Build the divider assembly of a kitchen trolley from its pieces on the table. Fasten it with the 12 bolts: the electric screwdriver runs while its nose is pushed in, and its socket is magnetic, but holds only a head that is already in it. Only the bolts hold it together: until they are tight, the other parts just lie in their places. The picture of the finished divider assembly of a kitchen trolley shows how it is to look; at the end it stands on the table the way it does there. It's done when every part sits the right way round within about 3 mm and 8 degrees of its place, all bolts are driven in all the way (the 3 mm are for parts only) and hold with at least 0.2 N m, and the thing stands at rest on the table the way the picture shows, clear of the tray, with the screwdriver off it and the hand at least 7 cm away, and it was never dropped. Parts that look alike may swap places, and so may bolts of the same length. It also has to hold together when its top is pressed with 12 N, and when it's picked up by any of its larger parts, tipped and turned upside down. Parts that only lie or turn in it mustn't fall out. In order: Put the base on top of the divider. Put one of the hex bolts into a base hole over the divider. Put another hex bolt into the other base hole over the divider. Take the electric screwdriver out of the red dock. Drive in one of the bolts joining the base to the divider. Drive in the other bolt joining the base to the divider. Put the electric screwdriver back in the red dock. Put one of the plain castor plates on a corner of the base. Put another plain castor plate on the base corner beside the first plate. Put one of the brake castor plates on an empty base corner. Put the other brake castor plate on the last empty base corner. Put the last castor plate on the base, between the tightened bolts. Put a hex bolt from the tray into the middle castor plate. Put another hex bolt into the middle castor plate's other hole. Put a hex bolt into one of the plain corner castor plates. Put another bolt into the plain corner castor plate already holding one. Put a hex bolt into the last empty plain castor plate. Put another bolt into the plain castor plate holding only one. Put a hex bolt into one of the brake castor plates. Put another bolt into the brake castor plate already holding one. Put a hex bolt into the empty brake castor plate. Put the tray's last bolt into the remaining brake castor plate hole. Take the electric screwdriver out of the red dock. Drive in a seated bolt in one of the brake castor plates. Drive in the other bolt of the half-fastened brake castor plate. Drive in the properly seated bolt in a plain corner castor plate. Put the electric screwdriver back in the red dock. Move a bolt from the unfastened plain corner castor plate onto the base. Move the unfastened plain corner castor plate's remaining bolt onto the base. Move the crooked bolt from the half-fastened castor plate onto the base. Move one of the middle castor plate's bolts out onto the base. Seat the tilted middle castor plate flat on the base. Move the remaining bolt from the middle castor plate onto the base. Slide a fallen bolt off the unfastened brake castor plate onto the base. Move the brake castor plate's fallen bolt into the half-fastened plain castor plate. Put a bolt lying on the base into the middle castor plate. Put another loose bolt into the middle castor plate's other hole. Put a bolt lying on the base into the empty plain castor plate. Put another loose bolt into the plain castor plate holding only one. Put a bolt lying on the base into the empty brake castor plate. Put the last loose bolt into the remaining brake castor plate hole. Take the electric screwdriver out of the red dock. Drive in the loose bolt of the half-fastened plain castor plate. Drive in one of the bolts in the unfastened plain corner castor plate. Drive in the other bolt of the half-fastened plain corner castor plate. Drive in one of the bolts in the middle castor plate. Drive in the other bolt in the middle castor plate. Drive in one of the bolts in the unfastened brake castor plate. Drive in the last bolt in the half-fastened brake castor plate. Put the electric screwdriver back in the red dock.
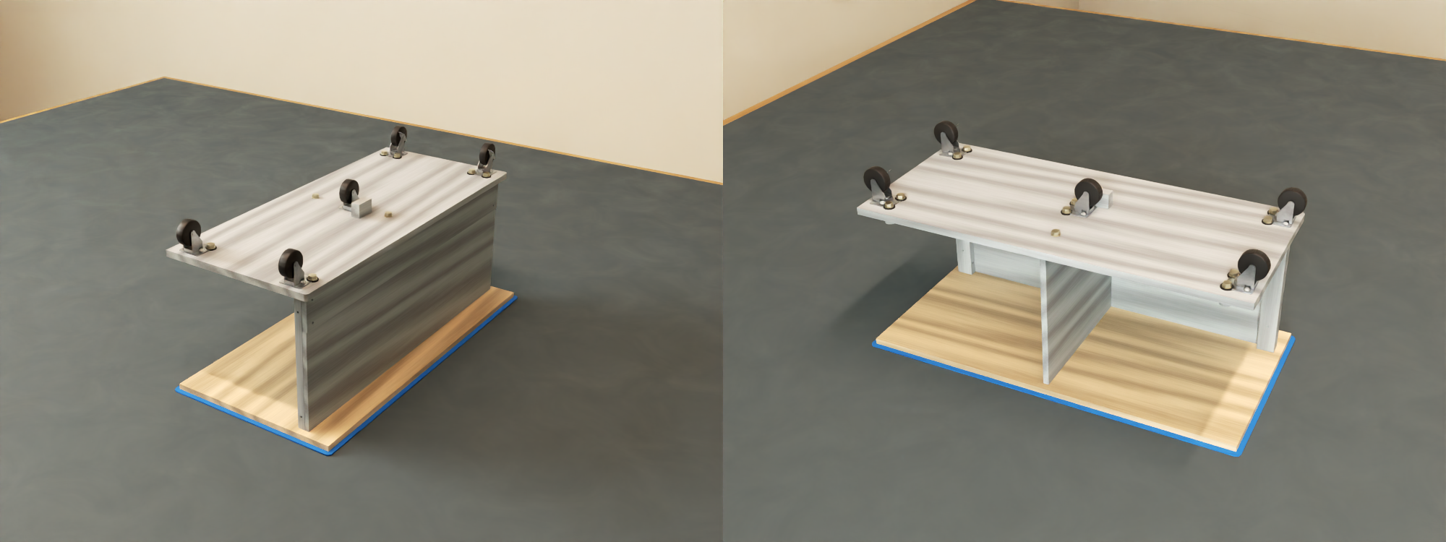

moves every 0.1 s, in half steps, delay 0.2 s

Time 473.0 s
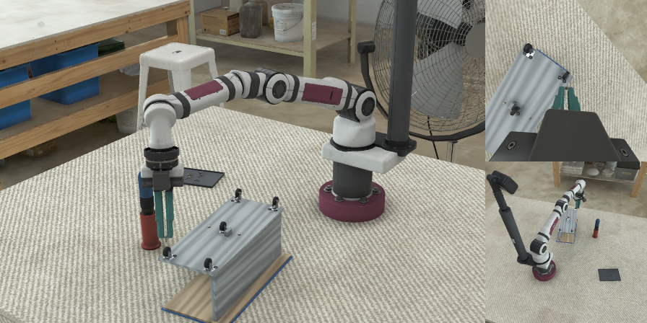C524 R451685567498599484400497497006

R501510497
hold
hold
hold
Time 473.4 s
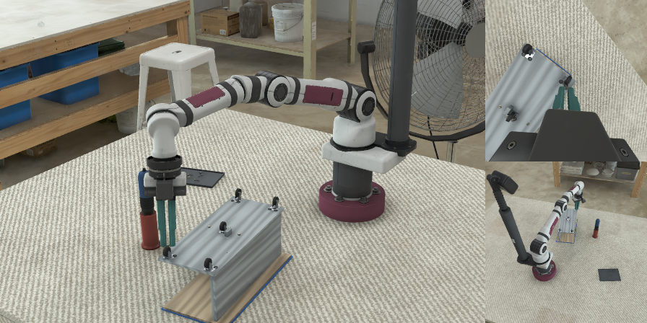C524 R451688566498599484400497495006

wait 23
R500502500
R499504498
R499506498
R499508498
R500508500
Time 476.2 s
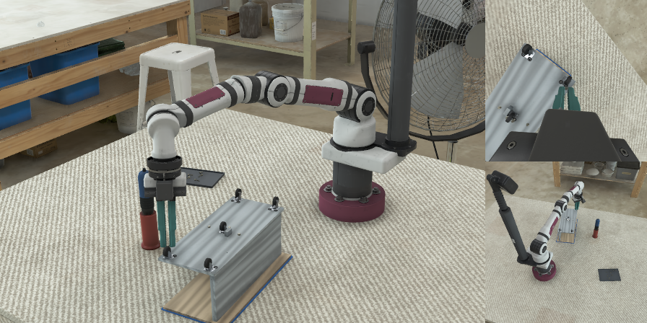C524 R451689565498599484400497495006

R500506500
R500504500
R500504500
hold
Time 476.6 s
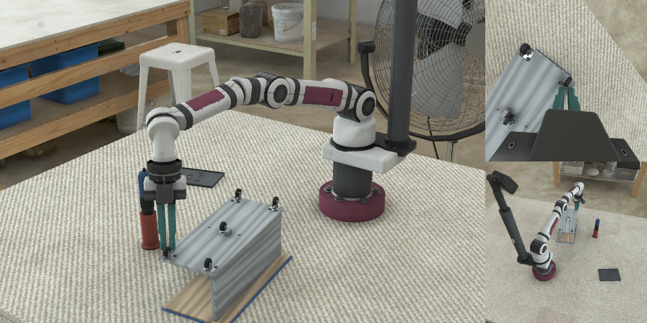C524 R451690565498599484400497495006

hold
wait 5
R497500499
R497502499502500499500
hold
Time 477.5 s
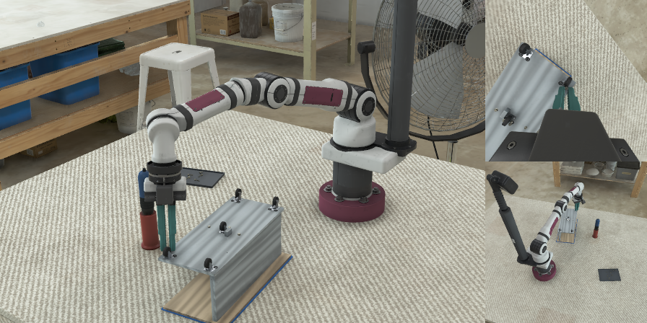C524 R451691565498599484400497495006

R500504500
R500504500
R500504500
R500504500
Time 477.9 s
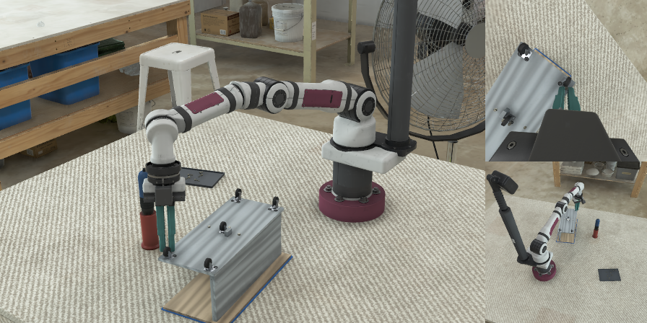C524 R451691565498599485400497495006

hold
hold
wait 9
R502504499501504502500
R502502499501508502500
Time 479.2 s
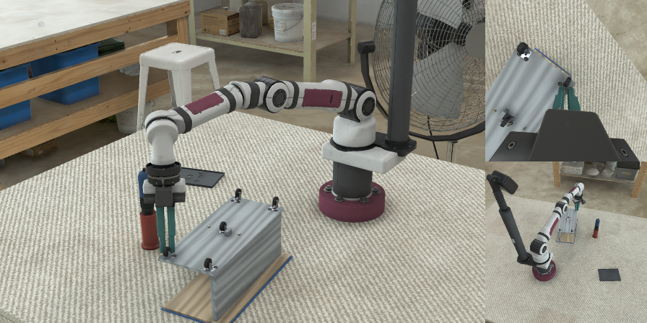C524 R451692565498599485400497495006

R503502501500512500500
R501502502500516500500
R501502502500518500500
R500502500500520500500
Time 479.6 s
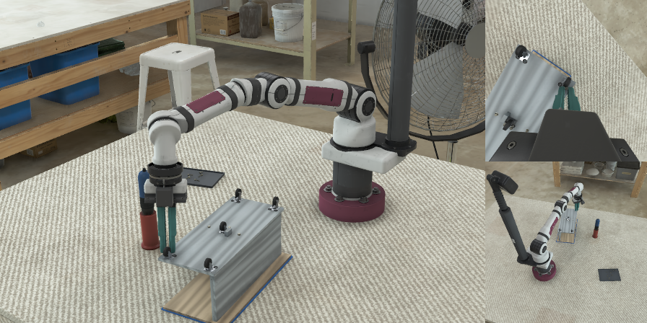C524 R451692565497599485400497502006

R500502500500520500500
R500502500500518500500
R500502500500512500500
hold
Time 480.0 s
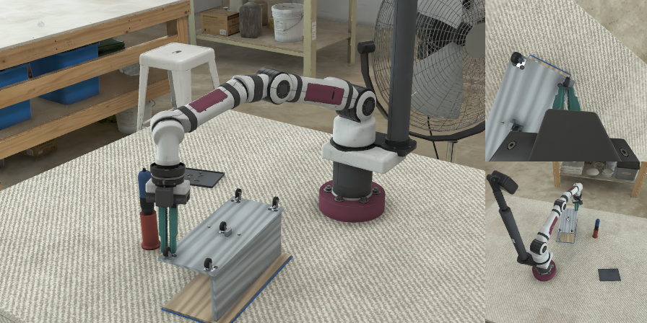C524 R451692565494599485401497516006

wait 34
R500502500500500500505
R500502500500500500504
hold
R501498502
R501496502
R500484504
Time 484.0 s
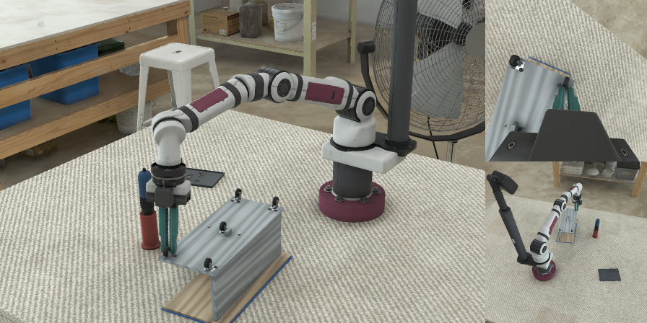C524 R451692565494599485402497520006

R500474504500500500510
R499462514502500499500
R495454528504502500500
R490454550505504501500
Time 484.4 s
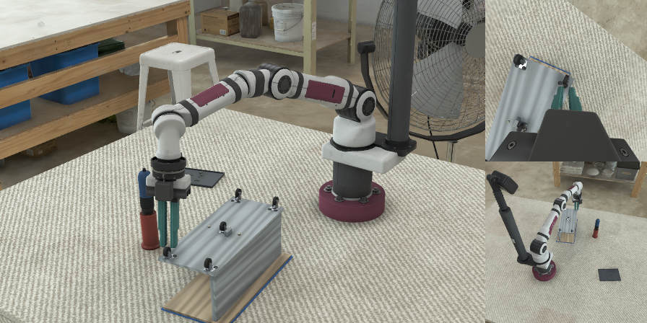C524 R451688566494599485402497520010

R487458570507506500500
R485462587509508499500
R486464596512510500500
R488466604513510502500
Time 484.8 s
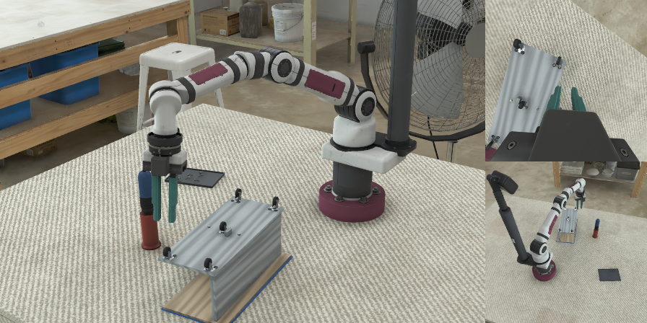C524 R449678578493599489403495523020

R490468607513510502500
R492472606512510500500
R495474607512510500500
R496480606514510501500
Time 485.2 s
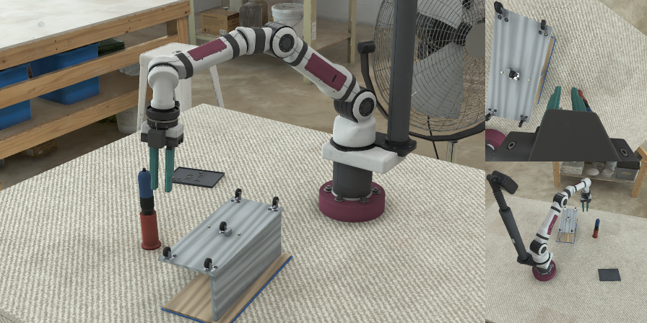C524 R445671600491600497405492530020

R496488609514510501500
R497496610513510499500
R498504612515510498500
R500514608516510495500
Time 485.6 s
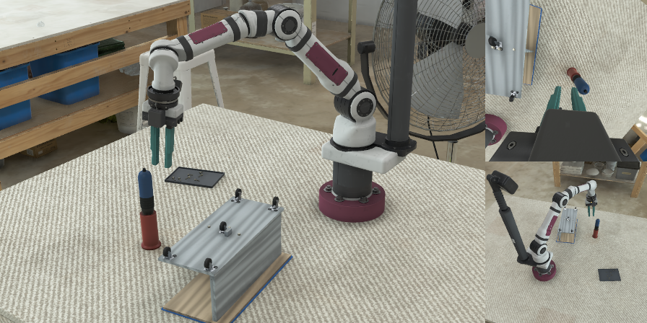C524 R444668622490599505407488536020

R502524607516510495500
R505534605515510494500
R506542603516508491500
R510546601515508489500
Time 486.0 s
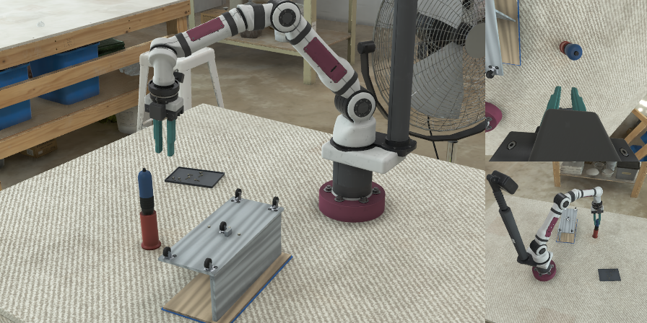C524 R444671645493599515410487541020

R511550600515508489500
R514552596512508489500
R515554593512508489500
R515554593512508489500
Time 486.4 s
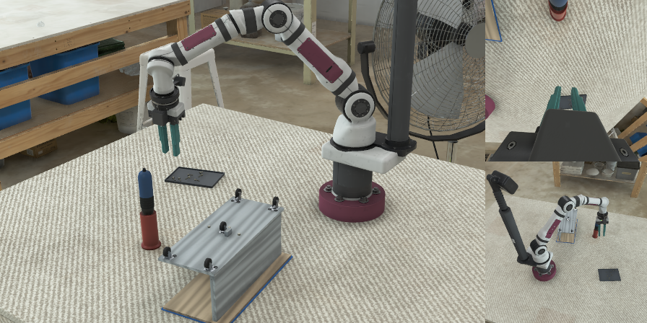C524 R445681666501597525411489545020

R515556593512508489500
R515556593510506490500
R515556593510506490500
R516556592508506491500
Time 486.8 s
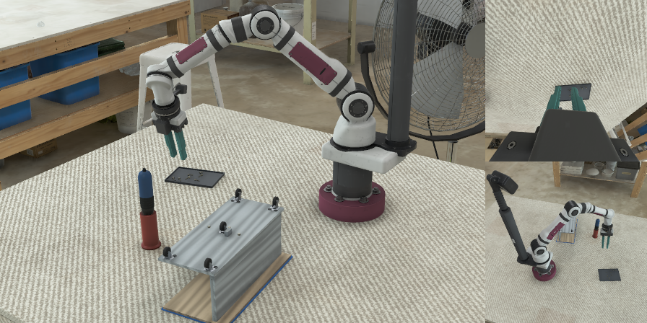C524 R448693686511594531413493550020

R518556591508506491500
R520556590508506491500
R520556587507504492500
R521552580508504493500
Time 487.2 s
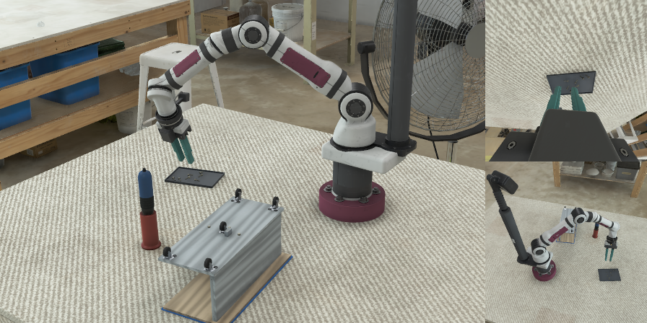C524 R451704705519592535415497553020

R522546570506504494500
R518536554505502497500
R512524537503500498500
R507514519
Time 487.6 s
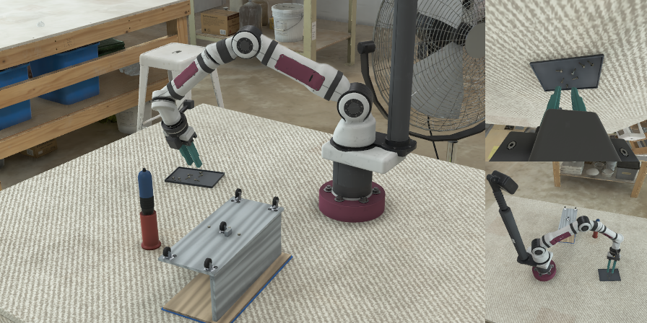C524 R455714721525589538417500556020

R502506508502500499500
hold
hold
hold
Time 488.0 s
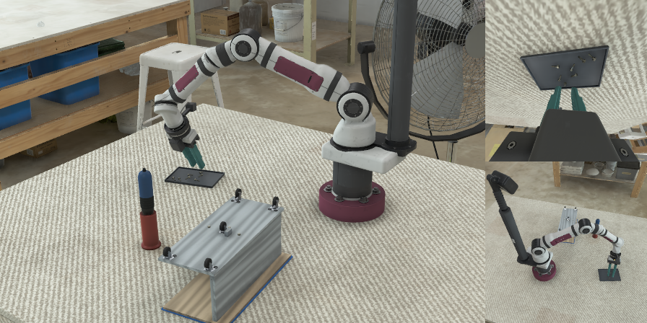C524 R457717725526588539417500556020

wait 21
R500502500
R501506502500502500500
R504512502500504500494
R507518505500504500500
R508520507500504500500
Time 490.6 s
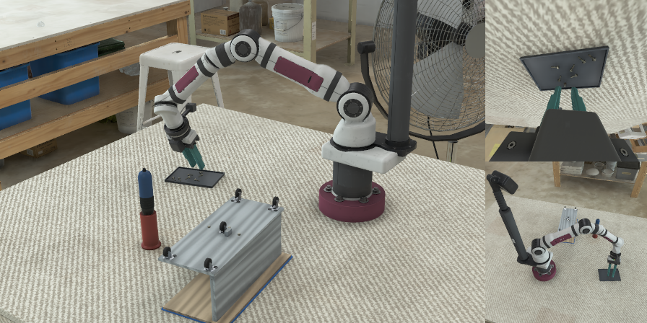C524 R457717725526588539418499557020

R506518506
R505512504
R501508502
R500504500
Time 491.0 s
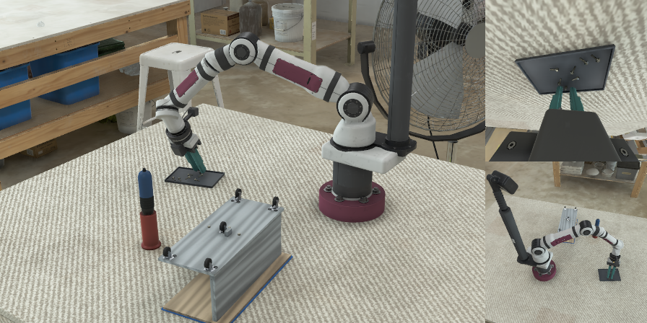C524 R458721726527588538419499559014

R500502500500500500503
hold
R500502500500500500495
R500502500500500500494
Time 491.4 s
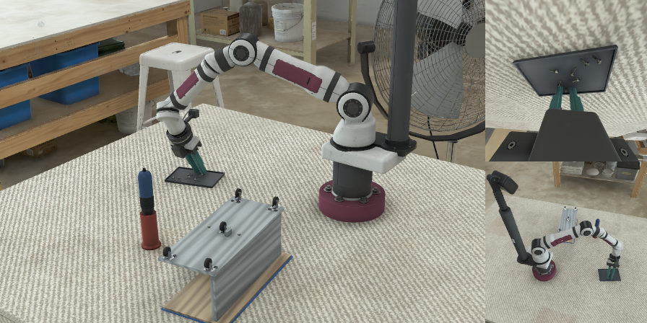C524 R458722726527588538419499559014

hold
R500502500500500500497
R500502500500500500497
hold
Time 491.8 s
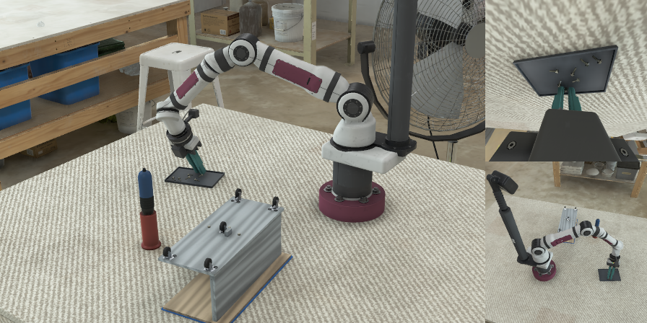C524 R458722726527588539419500559010

R501502502500500500497
hold
hold
hold
